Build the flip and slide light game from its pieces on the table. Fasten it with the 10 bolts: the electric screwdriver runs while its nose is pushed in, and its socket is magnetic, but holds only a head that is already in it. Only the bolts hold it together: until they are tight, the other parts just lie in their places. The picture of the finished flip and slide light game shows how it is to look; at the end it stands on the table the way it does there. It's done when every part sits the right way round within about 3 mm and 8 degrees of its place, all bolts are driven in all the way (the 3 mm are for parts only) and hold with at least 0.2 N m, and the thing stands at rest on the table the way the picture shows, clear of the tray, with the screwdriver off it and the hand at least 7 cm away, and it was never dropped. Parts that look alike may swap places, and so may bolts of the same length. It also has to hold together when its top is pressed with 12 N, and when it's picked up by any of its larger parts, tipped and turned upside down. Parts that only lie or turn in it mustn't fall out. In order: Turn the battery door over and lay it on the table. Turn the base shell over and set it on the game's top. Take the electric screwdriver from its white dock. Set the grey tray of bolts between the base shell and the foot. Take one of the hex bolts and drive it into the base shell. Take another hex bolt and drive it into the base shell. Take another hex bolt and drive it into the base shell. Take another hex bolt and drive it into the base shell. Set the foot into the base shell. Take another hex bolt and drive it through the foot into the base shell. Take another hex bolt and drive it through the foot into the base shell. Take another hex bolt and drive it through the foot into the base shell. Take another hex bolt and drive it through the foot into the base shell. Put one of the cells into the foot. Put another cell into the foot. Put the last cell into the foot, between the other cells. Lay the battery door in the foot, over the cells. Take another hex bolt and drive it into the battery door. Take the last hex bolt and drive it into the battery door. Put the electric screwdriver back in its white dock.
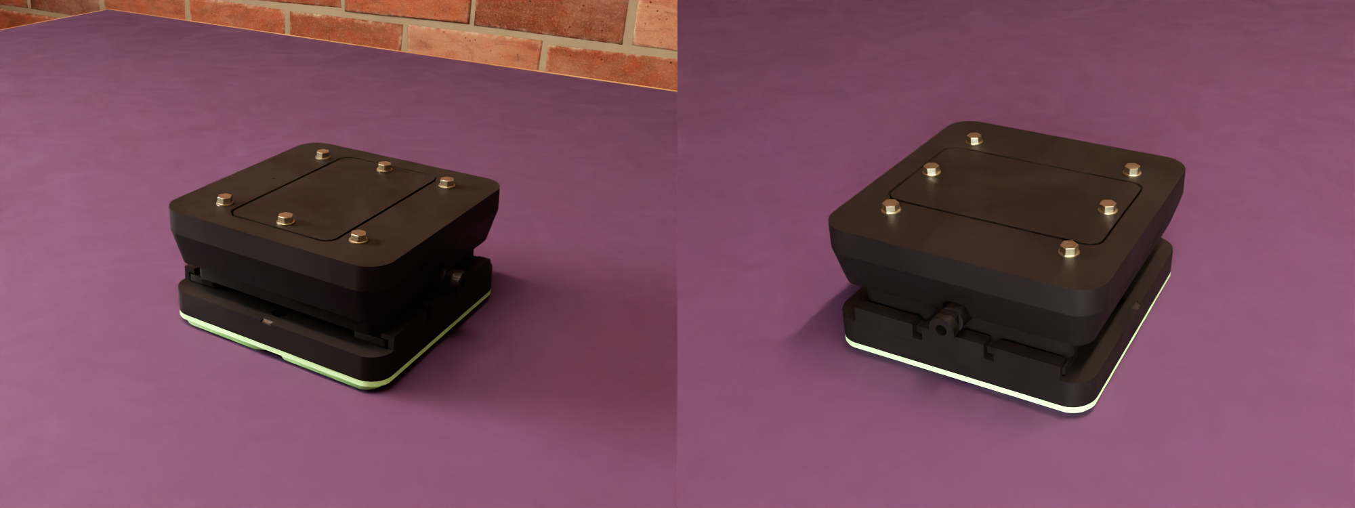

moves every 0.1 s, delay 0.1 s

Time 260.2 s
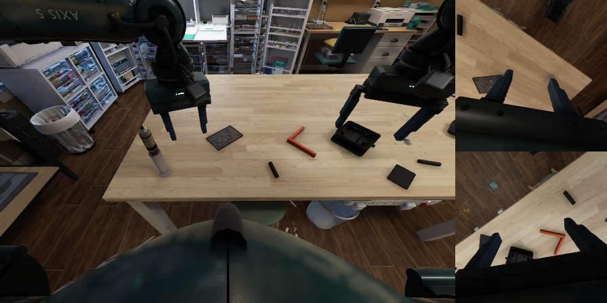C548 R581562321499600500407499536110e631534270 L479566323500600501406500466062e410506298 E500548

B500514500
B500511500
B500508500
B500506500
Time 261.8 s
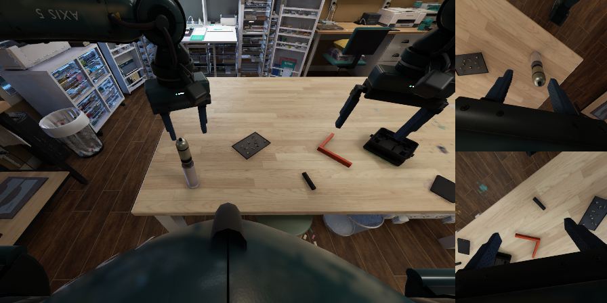C548 R581562321499600500407499536110e632534269 L479566323500600501406500466062e411506297 E500548

B510517500
B505510500
hold
hold
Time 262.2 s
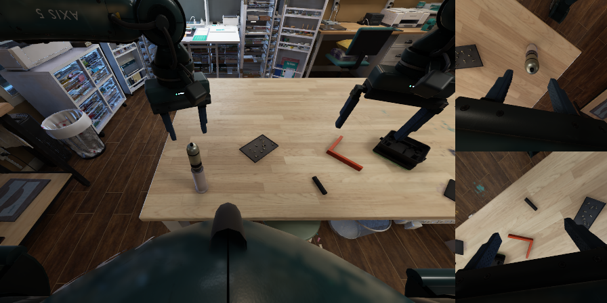C548 R581562321499600500407499536110e630534269 L479566323500600501406500466062e410506298 E500548

hold
hold
hold
hold
hold
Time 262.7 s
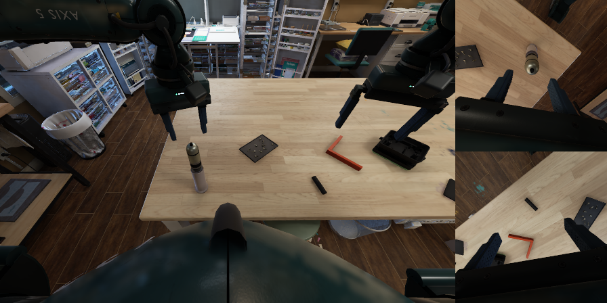C548 R581562321499600500407499536110e630534270 L479566323500600501406500466062e409506298 E500548

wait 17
L500503500
L500506499
L500512499
L500518499500499500500
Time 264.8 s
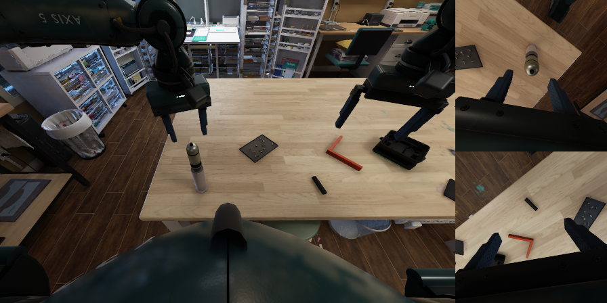C548 R581562321499600500407499536110e630534270 L479567323500600501406500466062e409506298 E500548

L500525499
L499529498
L500531498
L500530499
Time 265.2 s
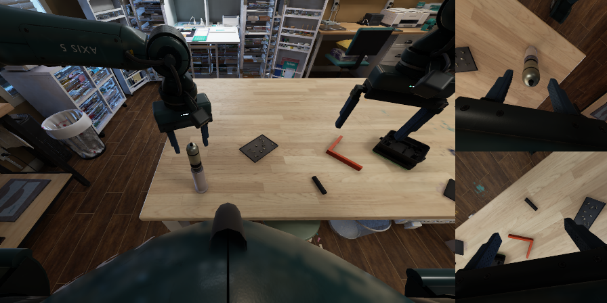C548 R581562321499600500407499536110e630534270 L479578323500600501406500466062e409510300 E500548

L500530500e502510505
L500527501
L499521501
L499515501
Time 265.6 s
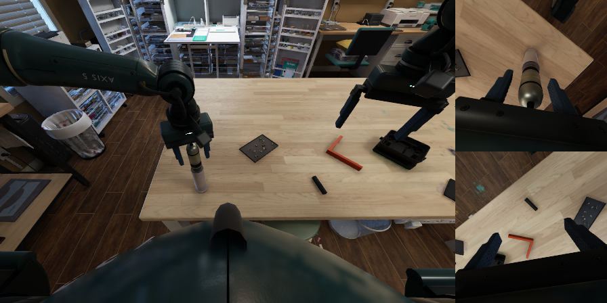C548 R581562321499600500407499536110e630534270 L479590323500600501406500466062e410515302 E500548

L500510501
L500506501
hold
L500501500
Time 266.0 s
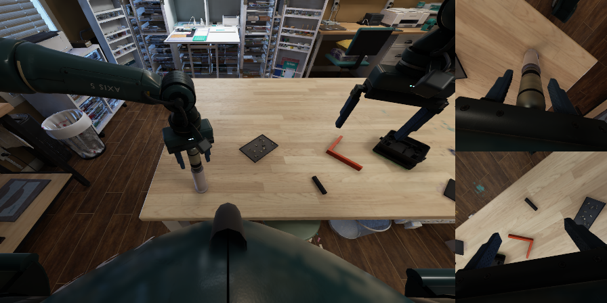C548 R581562321499600500407499536110e630534270 L479594323500600501406500466062e410517303 E500548

L500500500500500500460
L500500500500500500460
L500500500500500500460
L500500500500500500460
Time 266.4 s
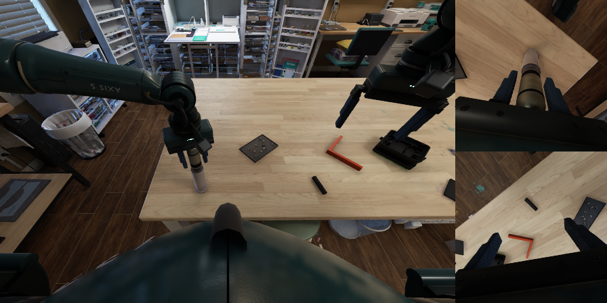C548 R581562321499600500407499536110e630534270 L479594323500600501406500466043e410517303 E500548

L500500500500500500461
hold
hold
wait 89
R498503502500501500500 L499499499
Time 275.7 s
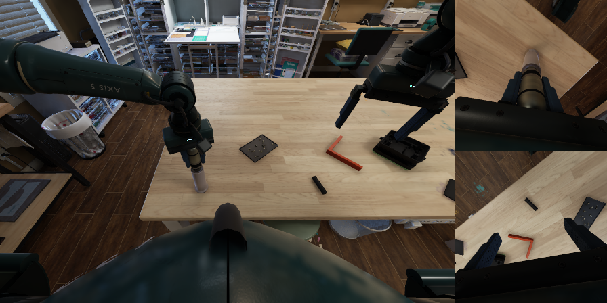C548 R581562321499600500407499536110e630534270 L479594323500600501406501466033e410517303 E500548

R494507506500502500500 L499496500
R488513513500504500500 L500490500
R482519520500506500500 L500483500
R478525526500507500500 L502476500
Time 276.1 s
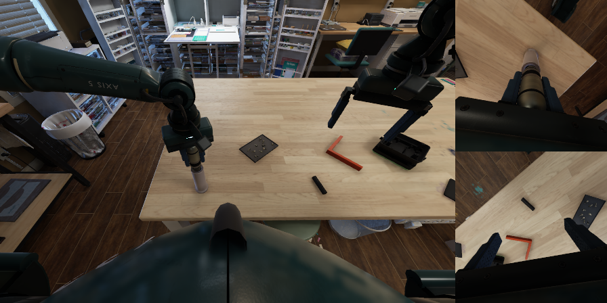C548 R578566325499600500408499540110e629534272 L479591323500600501406500465033e410517303 E500548

R475528529500508500500 L502471500
R473529530501509500500 L501465500
R470531531501510500500 L501458500e499480491
R468531532501510500500 L500454499
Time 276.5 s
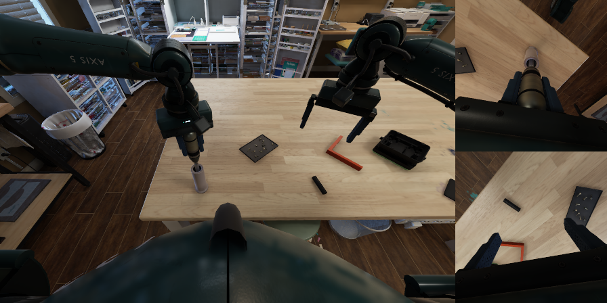C548 R567577337499600500414499551110e622538284 L479579323500600501406500466033e409512301 E500548

R468532532500510500500 L499453498
R470532531500509500500 L496458498
R472531530501509500500 L491464498
R473531530501510500500 L480475499e485492486
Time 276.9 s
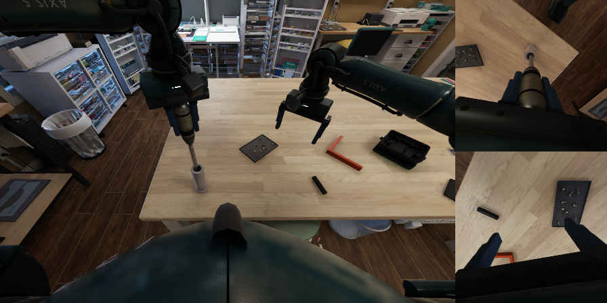C548 R555591351499600500422500562110e610543296 L478560322500600501406500466033e409505297 E500548

R473532531501510500500 L468487500
R471534531501510500500 L456497500
R471535531501509500500 L448503500
R475534526501508500500 L446506500e463516472
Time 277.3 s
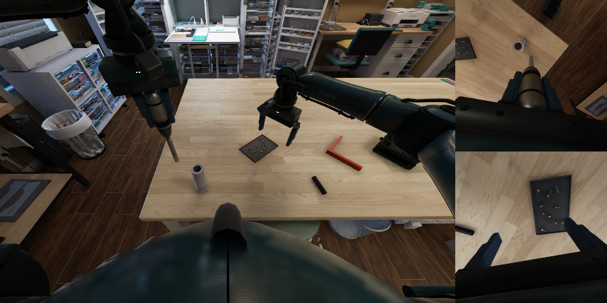C548 R545603362499600500430500572110e595548305 L466556322500600501406501466033e399505290 E500548

R481533521501506501500 L446507500
R489529514501504500500 L446508499
R495522508501502500500 L445508498
R498514503 L450507497
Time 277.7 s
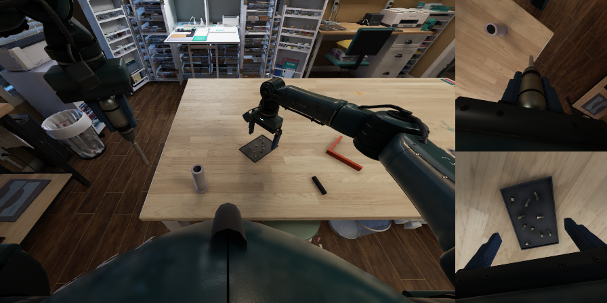C548 R536618371500600500437500578110e581554309 L441560322500600501406501466033e384513278 E500548

R499508501 L457505496
R499504500 L469503498e489509481
R500502500 L478501500
L488500501
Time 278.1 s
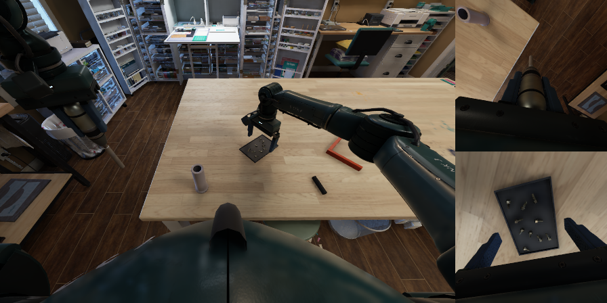C548 R536621372499600501438499578110e580556310 L426562321500600501406501466033e376520267 E500548

L495500500
hold
hold
hold
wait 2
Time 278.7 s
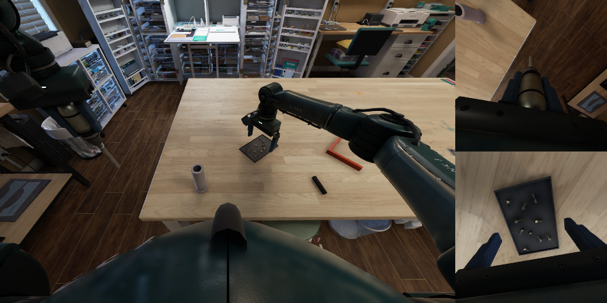C548 R536621372499600501438499578110e580556310 L422562321500600501406500466033e375521265 E500548

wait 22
R500501500
R499503500
R499507500
R499510500
R500511500
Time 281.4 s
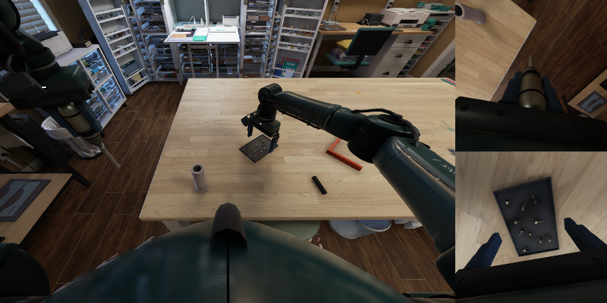C548 R536622372499600501438499578110e579556310 L422562321500600501406500466033e375521266 E500548

R501512500
R501511500
R500509500500501500460
R500506500500500500460
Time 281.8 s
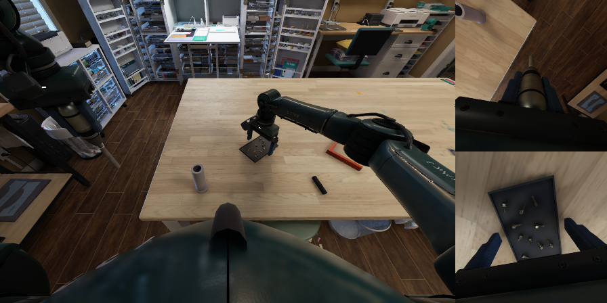C548 R536627372499600501437499578110e578559309 L422562321500600501406500466033e375521265 E500548

R500503499500500500460
R500501499500500500460
R500501499500500500490
R500501499500500500490
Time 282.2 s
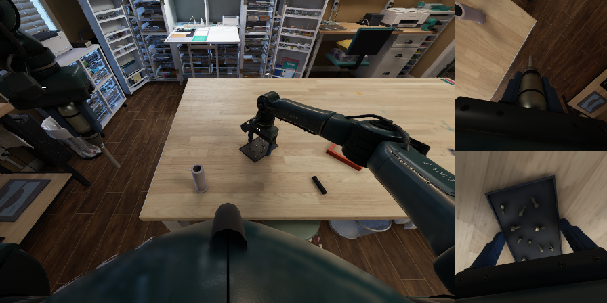C548 R536628372499600501438499578096e578559309 L422562321500600501406500466033e375521265 E500548

R500501499500500500490
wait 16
R501499499
R501496499
R501490499
R501481499
R503471498
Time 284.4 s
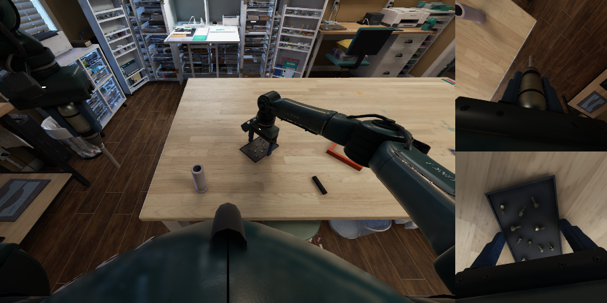C548 R536627371499600500438499578096e578559309 L422562321500600501406500466033e375521265 E500548

R507465495
R516465489
R524468483
R531472479
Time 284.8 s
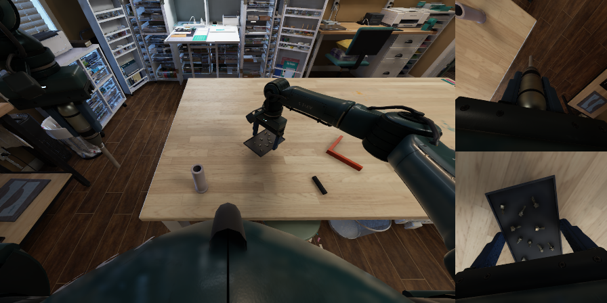C548 R541615368499600501438499578096e585554308 L422562321500600501406500466033e375521265 E500548

R532475477
R529477479500501500500
R523480483
R515485488
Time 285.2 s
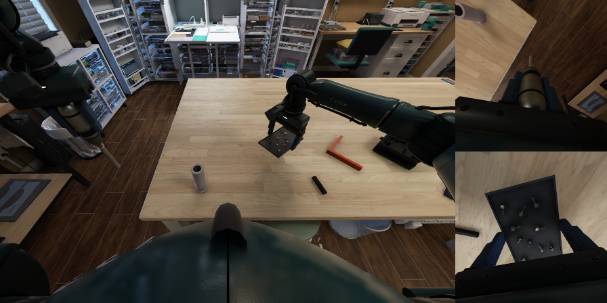C548 R553606359499600501438499579096e601550301 L422562321500600501406500466033e375521265 E500548

R510489491
R505493495
hold
R500497500
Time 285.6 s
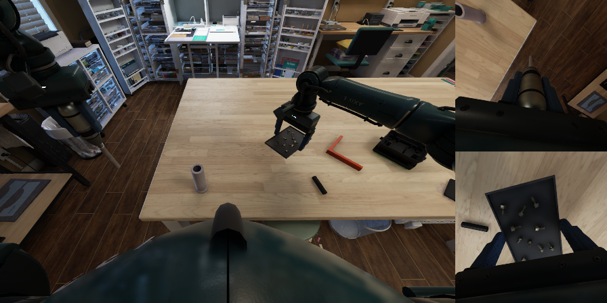C548 R556603356499600501438499579096e606548298 L422562321500600501406500466033e375521265 E500548

hold
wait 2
B498497500
B494491500
B488483501
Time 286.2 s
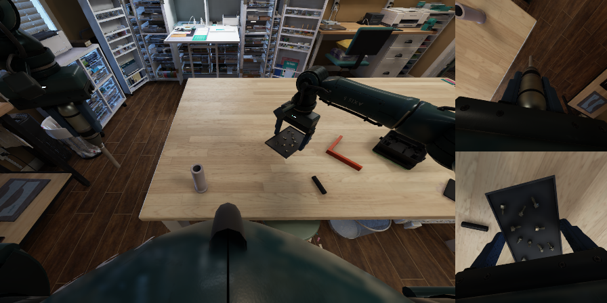C548 R557603356499600501438499579096e606548298 L423562321500600501406500466033e375521265 E500548

B483476501
B480470502
L500498499 B478467502
B476466502
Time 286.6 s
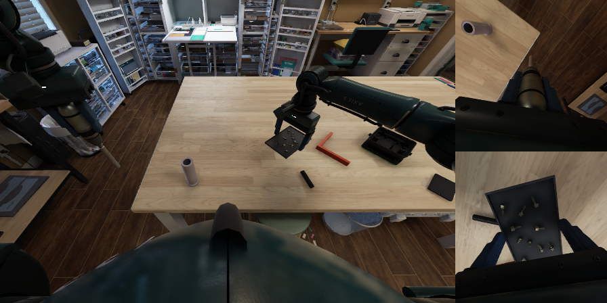C548 R557603356499600501438499579096e605548299 L423562321500600501406500466033e373521267 E500548

B477467501
B479469501
B482473501
B486479501
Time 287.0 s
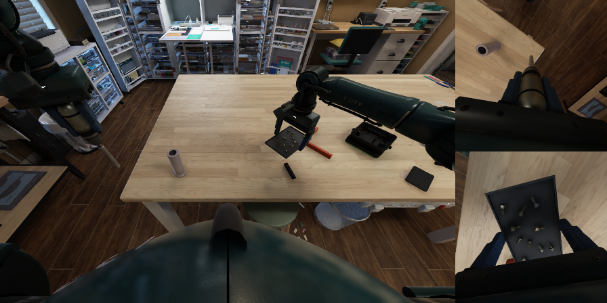C548 R556603356499600501438499579096e605548299 L422562321500600501406500466033e373521266 E500548

B491487501
hold
B499498500
B500497500
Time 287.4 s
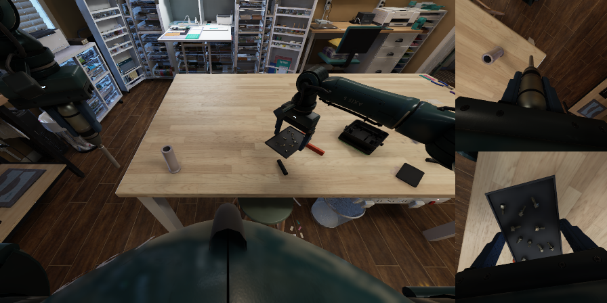C548 R556603356499600501438499579096e606548298 L422562321500600501406500466033e375521265 E500548

B500494500
B500491500
B500488500
B500485500
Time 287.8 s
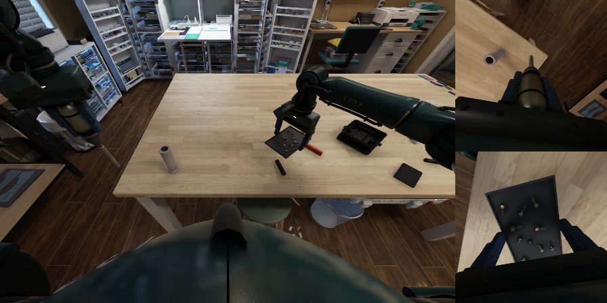C548 R556603356499600501438499579096e606548298 L422562321500600501406500466033e375521265 E500548

B500482500
B500480500
B500478500
B500476500
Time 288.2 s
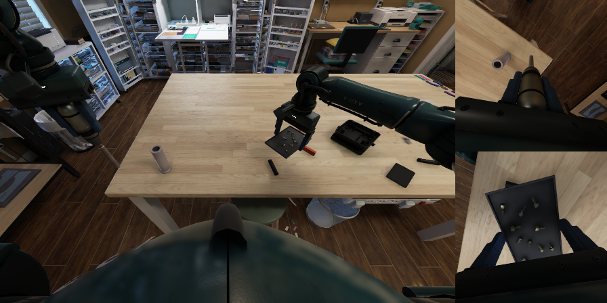C548 R556603356499600501438499579096e605548298 L422562321500600501406500466033e374521265 E500548

B500474500
B500472500
B500470500
B500467500
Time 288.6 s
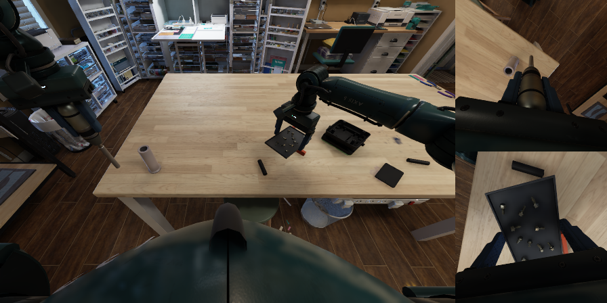C548 R557603356499600501438499579096e605548298 L422562321500600501406500466033e374521265 E500548

B500466500
B500465500
B500463500
B500462500
